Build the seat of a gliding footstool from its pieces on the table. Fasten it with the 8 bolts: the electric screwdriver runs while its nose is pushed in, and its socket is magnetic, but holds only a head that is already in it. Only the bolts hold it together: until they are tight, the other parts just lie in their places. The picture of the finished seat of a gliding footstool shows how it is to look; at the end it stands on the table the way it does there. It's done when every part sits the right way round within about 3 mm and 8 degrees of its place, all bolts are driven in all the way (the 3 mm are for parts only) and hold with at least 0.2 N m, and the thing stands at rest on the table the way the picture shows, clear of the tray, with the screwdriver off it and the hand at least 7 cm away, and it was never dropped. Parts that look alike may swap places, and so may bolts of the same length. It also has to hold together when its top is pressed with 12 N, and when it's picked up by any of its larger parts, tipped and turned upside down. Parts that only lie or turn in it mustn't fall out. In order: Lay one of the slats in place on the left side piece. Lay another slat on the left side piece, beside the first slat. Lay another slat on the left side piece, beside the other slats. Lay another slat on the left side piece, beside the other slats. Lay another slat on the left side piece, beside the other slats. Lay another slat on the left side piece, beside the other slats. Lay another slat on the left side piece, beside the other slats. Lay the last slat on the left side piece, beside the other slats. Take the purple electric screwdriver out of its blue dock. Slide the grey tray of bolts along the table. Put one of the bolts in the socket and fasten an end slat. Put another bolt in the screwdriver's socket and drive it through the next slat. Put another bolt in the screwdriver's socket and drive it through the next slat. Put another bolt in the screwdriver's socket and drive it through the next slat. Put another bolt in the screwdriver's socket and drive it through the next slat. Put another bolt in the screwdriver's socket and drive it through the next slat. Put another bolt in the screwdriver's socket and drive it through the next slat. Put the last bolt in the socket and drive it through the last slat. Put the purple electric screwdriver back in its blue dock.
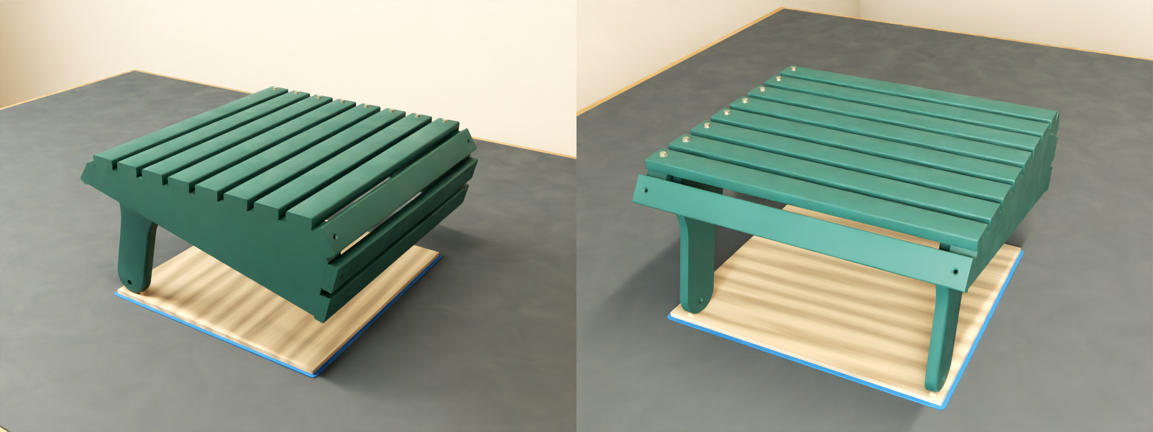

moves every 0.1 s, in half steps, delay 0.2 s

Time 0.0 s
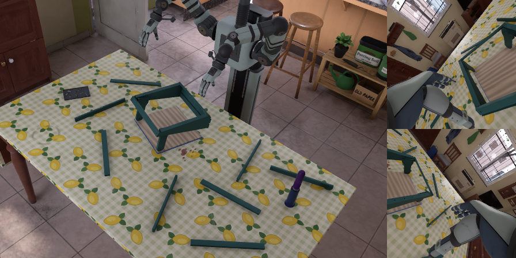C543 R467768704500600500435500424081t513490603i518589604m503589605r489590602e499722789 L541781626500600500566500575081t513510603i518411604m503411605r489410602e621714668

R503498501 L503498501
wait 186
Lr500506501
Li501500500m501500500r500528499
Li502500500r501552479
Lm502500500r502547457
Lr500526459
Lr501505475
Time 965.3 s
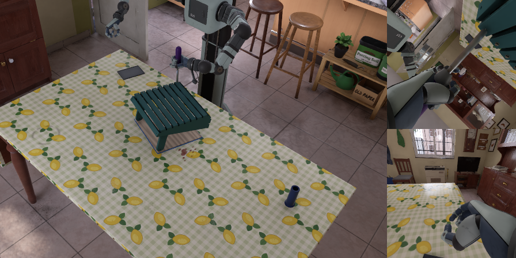C543 R408798760527572436405507468003t515528590i515551592m505537562r492534555e450706817 L492783679402510485515492401000t530447587i516470558m505471558r492473553e585740696

hold
L501508502
Li502492490m499491492
hold
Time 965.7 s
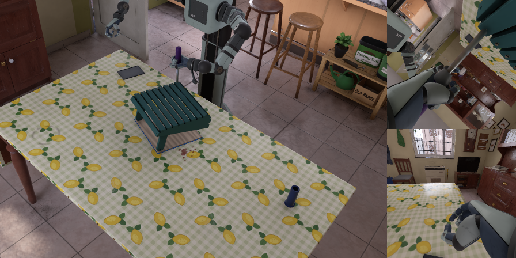C543 R408798760527572436405507468003t515528590i515551592m505537562r492534555e450706817 L492783679402510485515492401000t530447587i516470558m505471558r492473553e585740696

L504506503
hold
Lm500491492
hold
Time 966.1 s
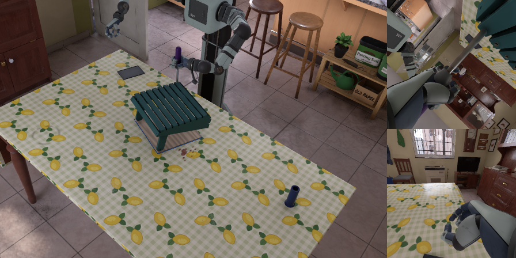C543 R408798760527572436405507468003t515528590i515551592m505537562r492534555e450706817 L492783679402510485515493401000t530447587i517470558m504471558r492473553e585740696

hold
Lm501491492
L504508503
Li501492490
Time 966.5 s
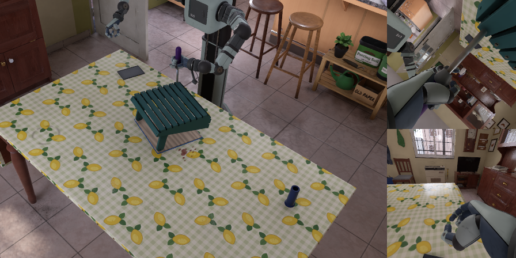C543 R408798760527572436405507468003t515528590i515551592m505537562r492534555e450706817 L492783679402510485515492401000t530447587i517470558m504471558r492473553e585740696

hold
hold
hold
hold
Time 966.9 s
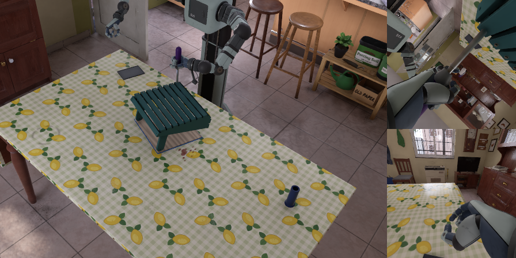C543 R408798760527572436405507468003t515528590i515551592m505537562r492534555e450706817 L492783679402510485515492401000t530447587i517470558m505471558r492473553e585740696

Lm500491493
hold
L501508502
hold
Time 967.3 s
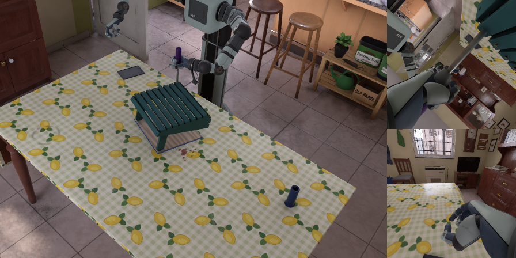C543 R408798760527572436405507468003t515528590i515551592m505537562r492534555e450706817 L492783679402510485515492401000t530447587i517470558m505471558r492473553e585740696

hold
L504506503
hold
hold
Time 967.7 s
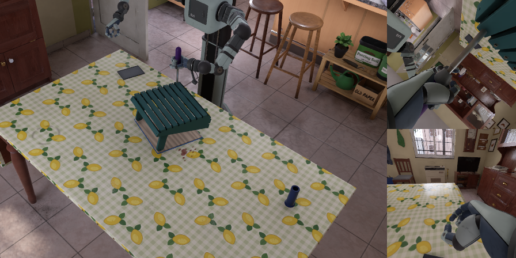C543 R408798760527572436405507468003t515528590i515551592m505537562r492534555e450706817 L492784679402510485515493401000t530447587i517470558m505471558r492473553e585740696

L502508504
hold
Li501491490r500491491
hold
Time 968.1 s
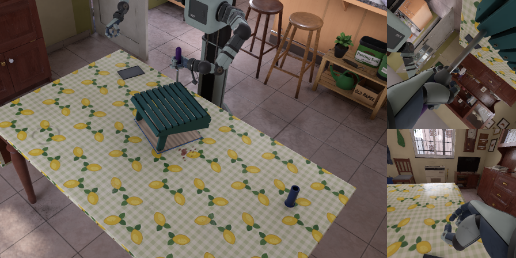C543 R408798760527572436405507468003t515528590i515551592m505537562r492534555e450706817 L492784679402510484515493401000t530447587i517470558m505471557r492473553e585740696

hold
hold
hold
hold
